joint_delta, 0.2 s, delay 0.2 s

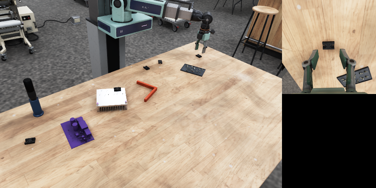R joints -36 85 72 71 0 -85 131, 537 349 57, 1 -1 -100, 100 -8 1, 56. Torso joints 605. Base. Camera 1335 -912 723, -59 53 -61, 64 77 4

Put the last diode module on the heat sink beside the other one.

R498482501501499518505500
